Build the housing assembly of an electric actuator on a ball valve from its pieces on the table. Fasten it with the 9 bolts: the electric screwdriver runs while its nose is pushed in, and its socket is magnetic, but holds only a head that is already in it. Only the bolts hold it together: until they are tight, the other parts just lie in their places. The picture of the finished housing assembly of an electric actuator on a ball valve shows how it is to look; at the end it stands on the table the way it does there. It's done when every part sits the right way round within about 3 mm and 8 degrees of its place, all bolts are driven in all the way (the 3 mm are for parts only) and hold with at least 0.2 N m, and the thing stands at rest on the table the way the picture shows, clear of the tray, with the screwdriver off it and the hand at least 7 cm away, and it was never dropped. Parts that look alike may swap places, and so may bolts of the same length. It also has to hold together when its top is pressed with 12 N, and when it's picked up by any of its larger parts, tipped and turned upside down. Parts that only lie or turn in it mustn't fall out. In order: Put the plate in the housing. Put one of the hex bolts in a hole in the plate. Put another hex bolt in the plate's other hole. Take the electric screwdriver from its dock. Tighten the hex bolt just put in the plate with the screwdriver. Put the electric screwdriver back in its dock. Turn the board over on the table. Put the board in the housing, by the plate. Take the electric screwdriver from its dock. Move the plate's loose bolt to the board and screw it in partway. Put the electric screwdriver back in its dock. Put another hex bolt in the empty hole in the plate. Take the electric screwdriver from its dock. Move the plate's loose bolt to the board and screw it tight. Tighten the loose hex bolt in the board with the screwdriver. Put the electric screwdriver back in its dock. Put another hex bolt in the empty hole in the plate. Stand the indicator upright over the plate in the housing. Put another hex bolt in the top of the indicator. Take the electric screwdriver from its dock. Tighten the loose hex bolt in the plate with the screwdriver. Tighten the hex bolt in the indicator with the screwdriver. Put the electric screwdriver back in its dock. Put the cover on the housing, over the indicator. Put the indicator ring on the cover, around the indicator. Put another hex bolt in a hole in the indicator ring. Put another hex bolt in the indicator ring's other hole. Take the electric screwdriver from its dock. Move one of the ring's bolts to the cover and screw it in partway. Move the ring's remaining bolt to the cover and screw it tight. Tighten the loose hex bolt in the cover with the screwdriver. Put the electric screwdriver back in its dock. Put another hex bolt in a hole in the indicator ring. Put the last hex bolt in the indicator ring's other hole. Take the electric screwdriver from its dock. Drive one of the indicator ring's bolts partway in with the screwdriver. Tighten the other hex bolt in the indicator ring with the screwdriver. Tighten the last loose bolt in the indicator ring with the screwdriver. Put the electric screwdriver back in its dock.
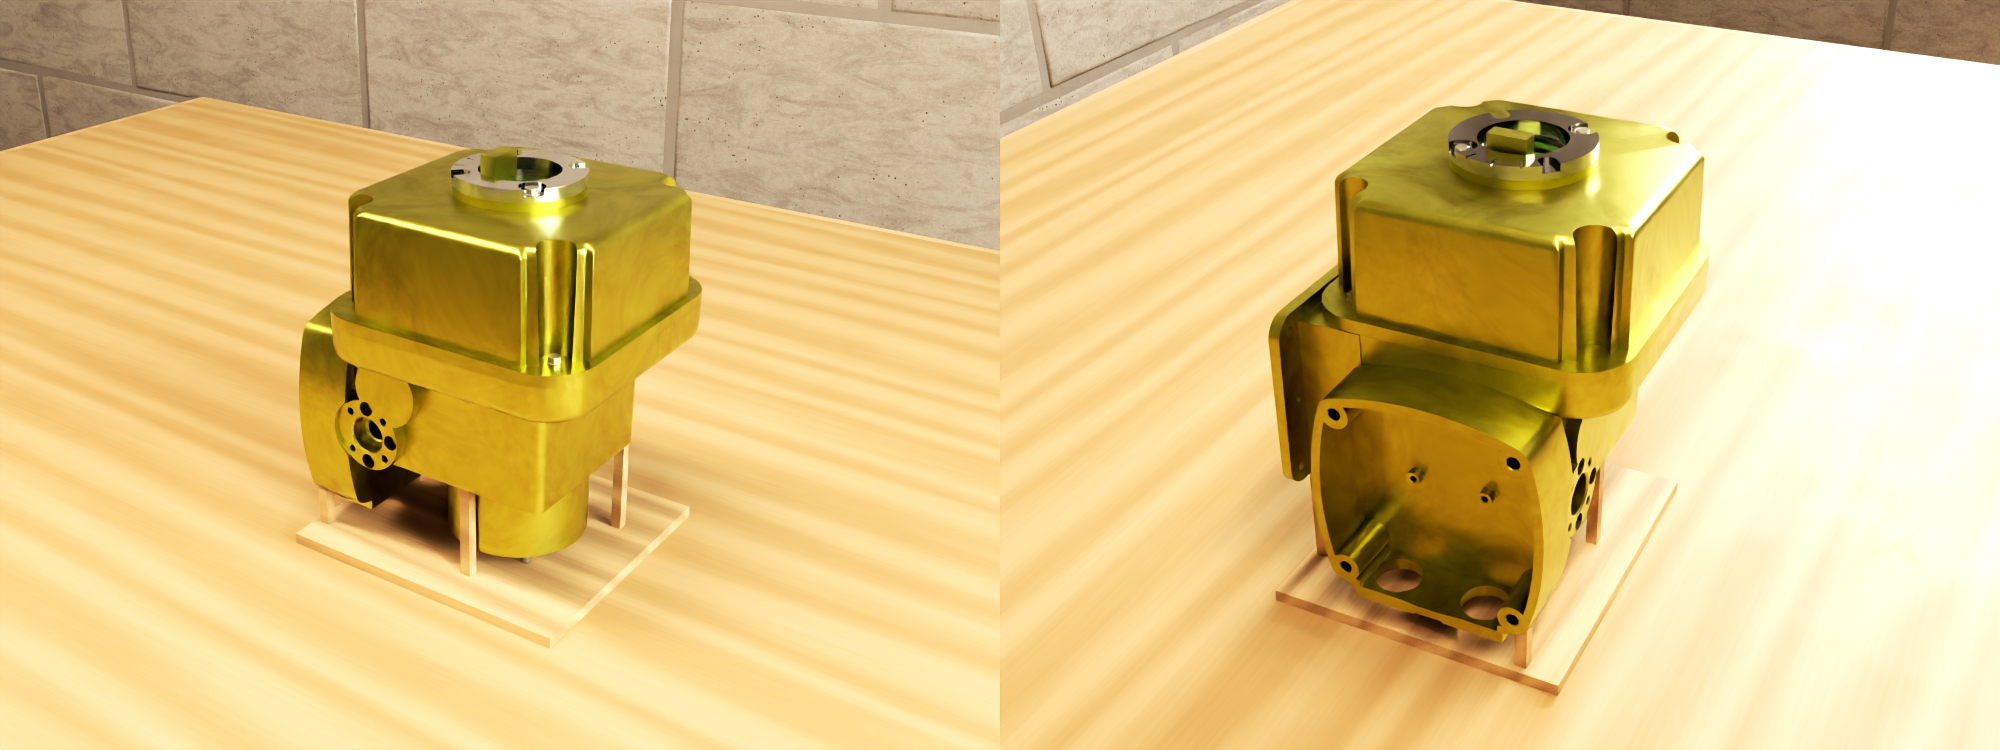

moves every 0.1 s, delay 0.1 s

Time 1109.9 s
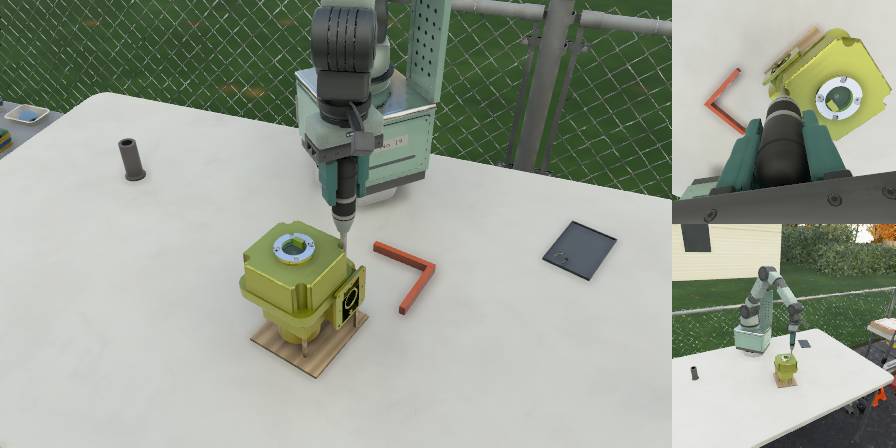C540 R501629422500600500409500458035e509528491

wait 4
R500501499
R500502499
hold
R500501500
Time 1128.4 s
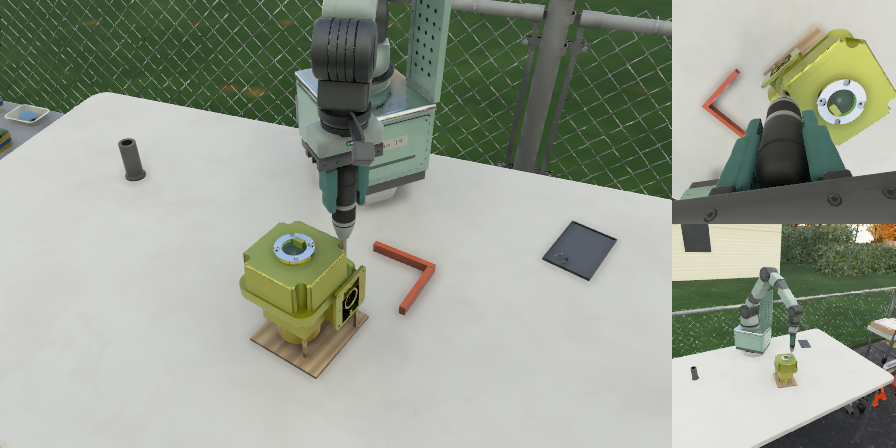C540 R501632421500600500409500458035e511529489

hold
hold
hold
hold
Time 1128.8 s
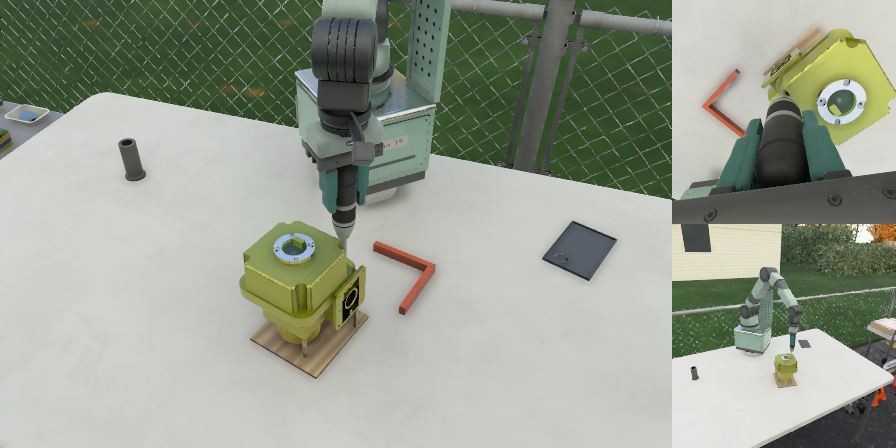C540 R501632421500600500409500458035e511529489

hold
hold
hold
hold
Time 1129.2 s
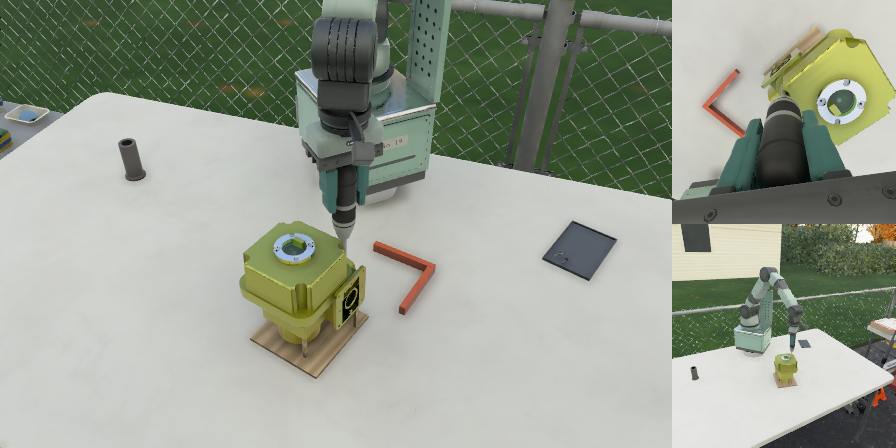C540 R501632421500600500409500458035e511529489

hold
hold
hold
hold
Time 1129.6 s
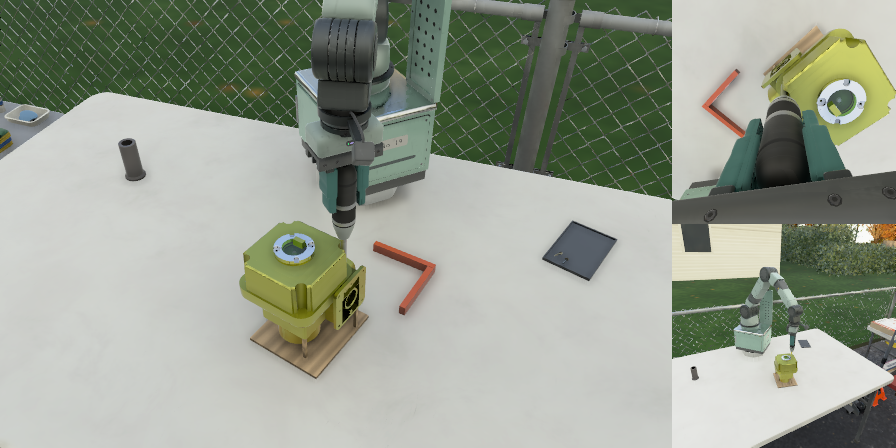C540 R501632421500600500409500458035e511529489

hold
hold
hold
hold
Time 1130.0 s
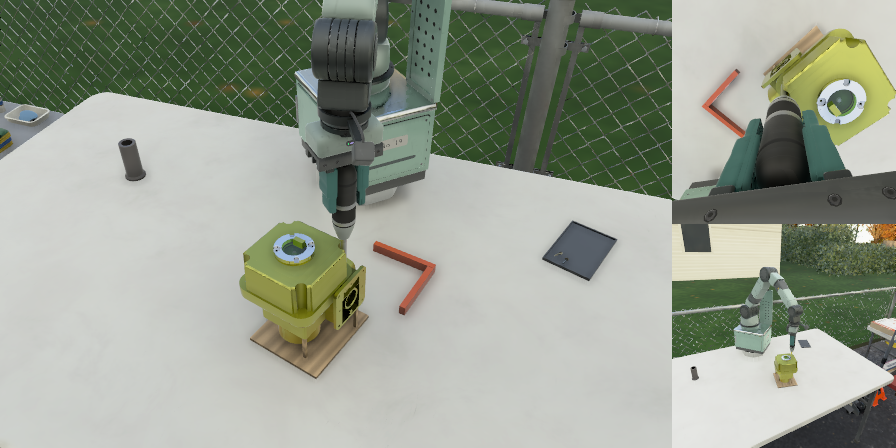C540 R501632421500600500409500458035e511529489

R500502500
R500498500
R500491501
R501480500
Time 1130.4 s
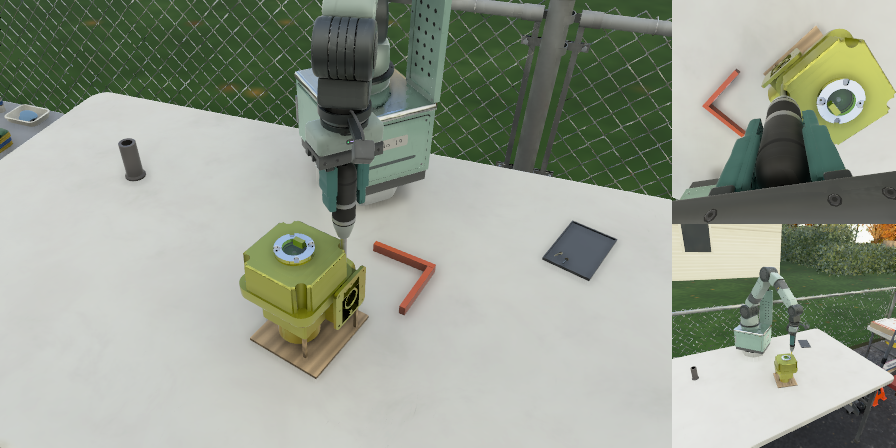C540 R501631421500600500409500458035e511529490

R501467500
R501459499
R497456499
R488456497
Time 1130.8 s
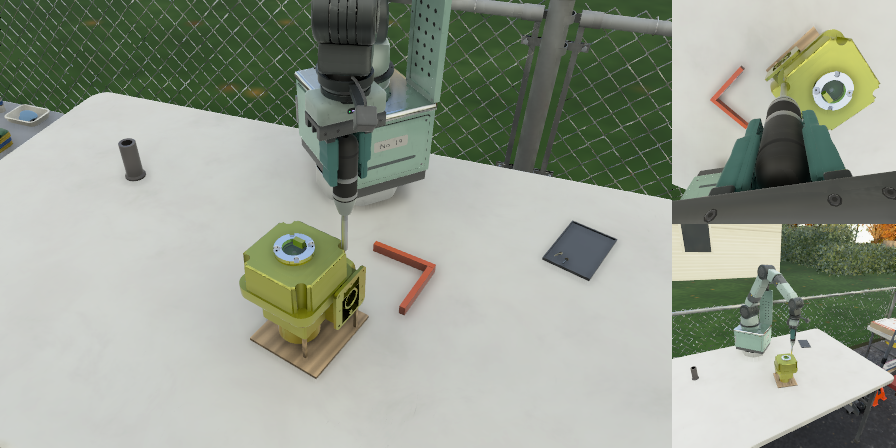C540 R501618421500600500409500458035e510526494

R476461496
R464475494
R454489493
R447497493
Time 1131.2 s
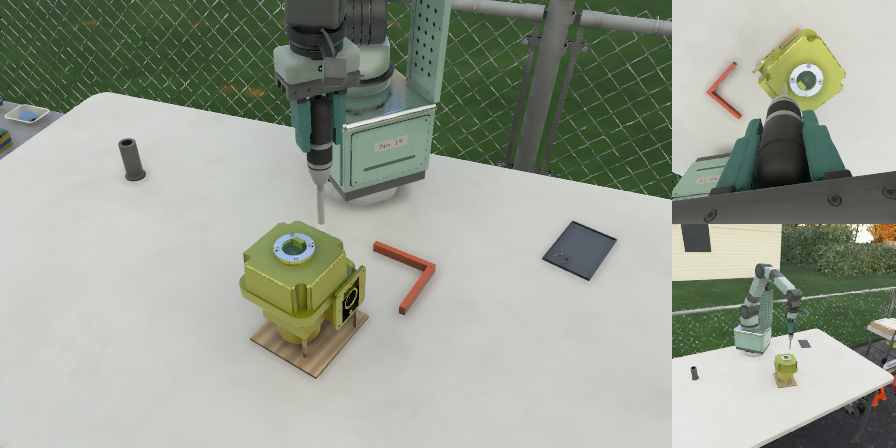C540 R490605420500600500409500458035e507525497

R448502494
R452507494
R458513494
R472518496
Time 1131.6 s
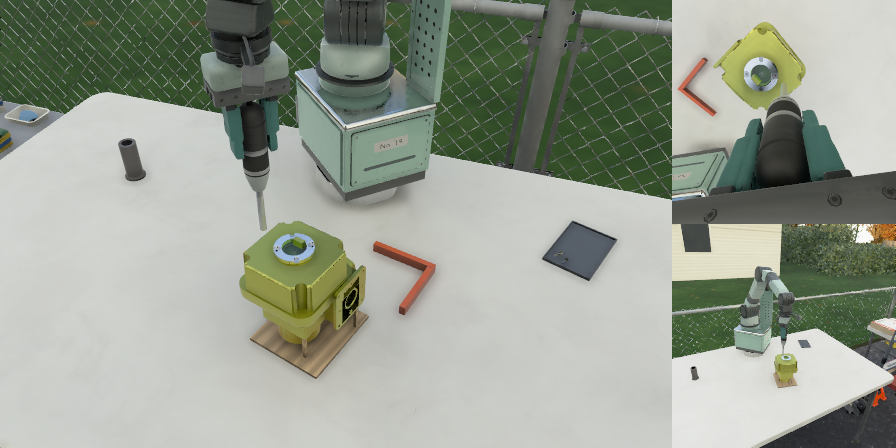C540 R469607417500600500409500458035e500529491

R485520498
R494517499
R497511499
hold
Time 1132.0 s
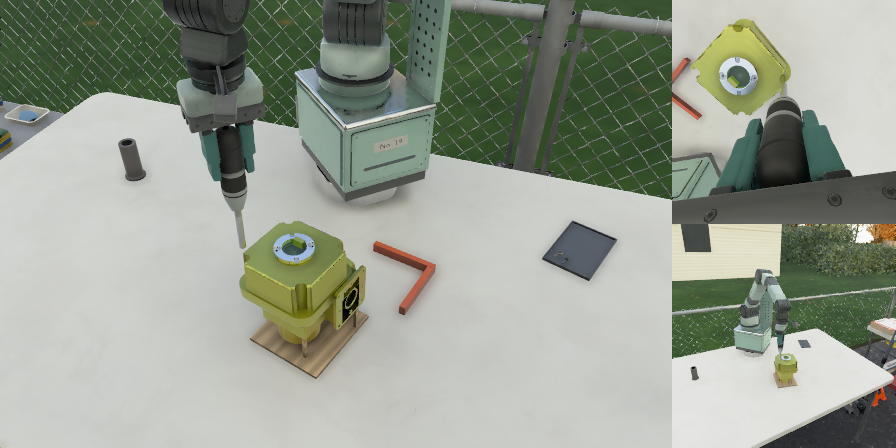C540 R463615416500600500409500458035e496532487

hold
hold
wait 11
R500501499
R500504497
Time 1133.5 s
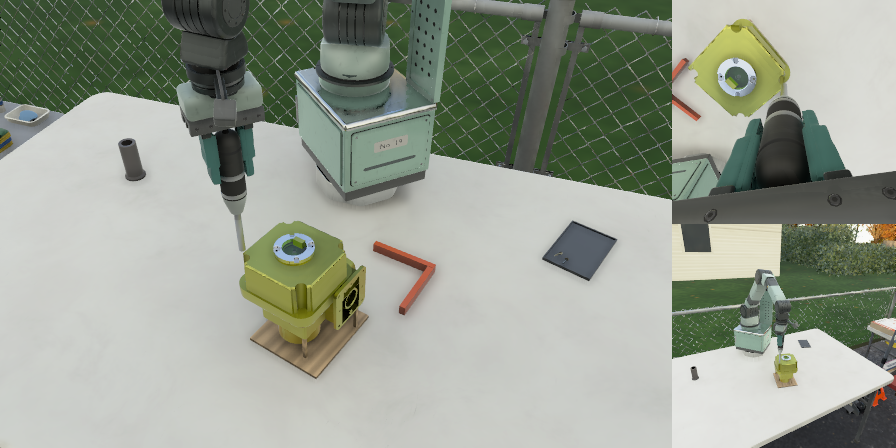C540 R463615416500600500409500458035e496532487

R500511496
R499521497
R499528499
R501527500
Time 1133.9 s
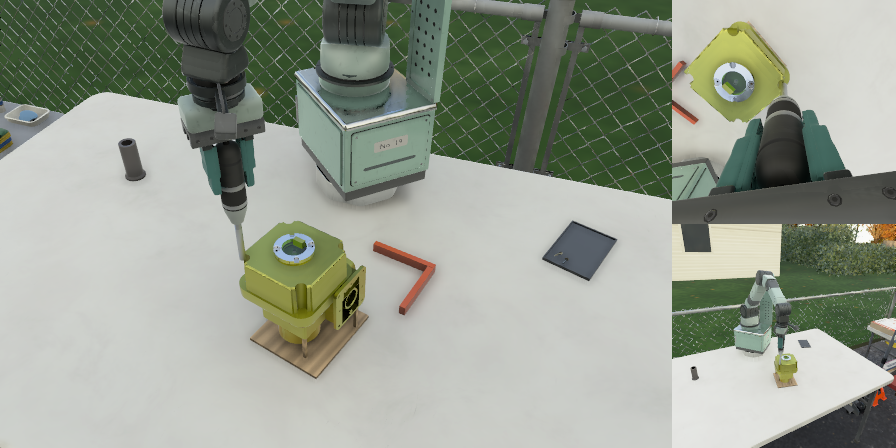C540 R462621415500600500409500458035e495534484

R502520499
R502513500
R501506500
R501503500
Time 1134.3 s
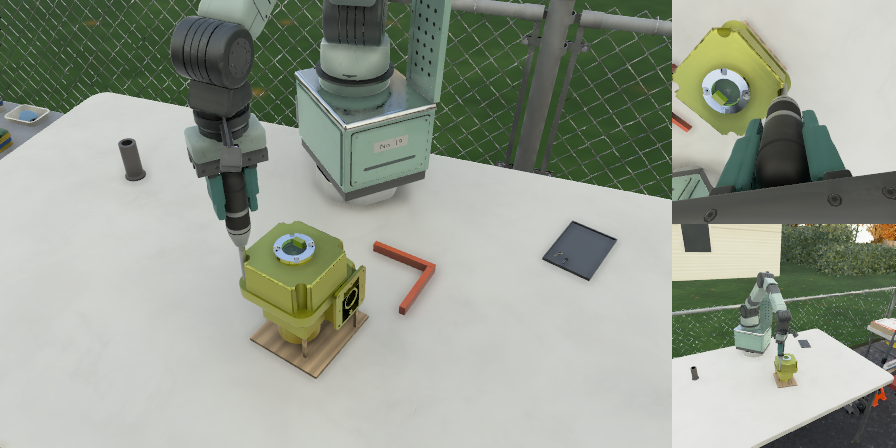C540 R463630415500600500409500458035e495536481

R501503499
hold
hold
hold
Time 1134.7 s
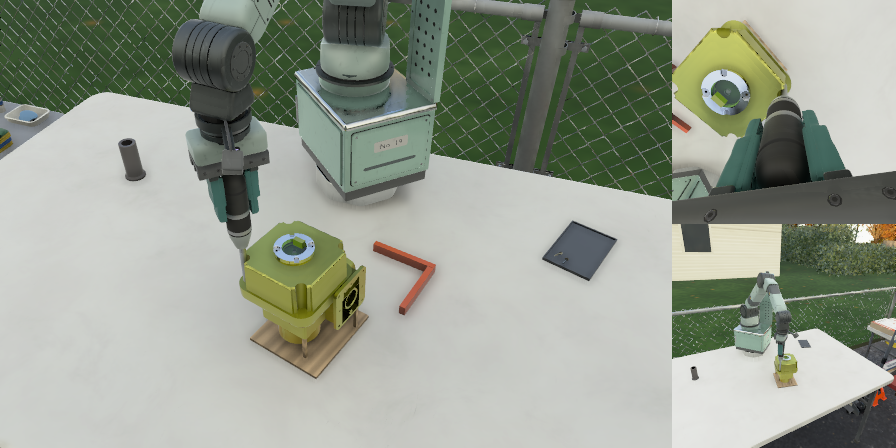C540 R463631415499600500409500458035e495537481

hold
hold
hold
hold
